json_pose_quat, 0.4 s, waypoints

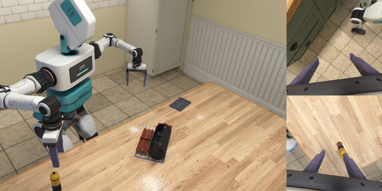R 434 -528 274, -1 1 -100, 49 -87 -1, 68. L 266 460 57, 0 0 -100, -91 -42 0, 114. Base. Camera 1044 -1066 1094, -35 76 -55, 89 46 6
{"right": {"position": [0.434, -0.528, 0.274], "rotation": [0.004, -0.968, -0.251, 0.003], "gripper": 0.068}, "left": {"position": [0.266, 0.460, 0.057], "rotation": [0.002, -0.841, 0.541, -0.002], "gripper": 0.114}, "base": [0.000, 0.000, 0.000]}

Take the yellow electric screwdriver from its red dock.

{"right": {"position": [0.448, -0.578, 0.265], "rotation": [-0.003, -0.977, -0.214, 0.002], "gripper": 0.072}}
